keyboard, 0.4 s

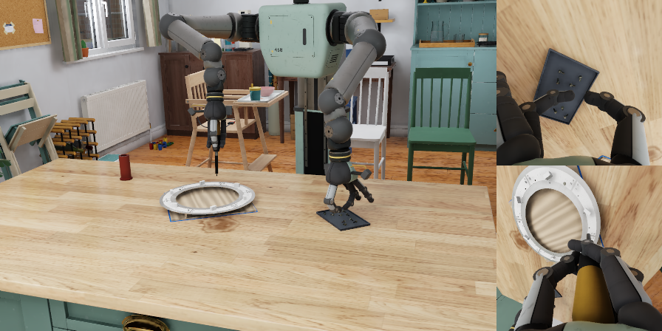R -128 464 1828, -2 96 -28, 10 29 95, 22, tips 0 -5 144, 23 -7 141, 0 35 146, -23 -9 141. L 245 578 1466, 4 100 -7, -75 -2 -66, 12, tips 0 16 129, 23 -103 129, 0 -14 131, -23 -103 129. Base. Camera 622, -1 28 96, 100 4 0

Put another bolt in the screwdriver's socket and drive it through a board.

R> a4 f2 s1 i1 q1 j1 x15 L> d4 f13 s8 e2 l1
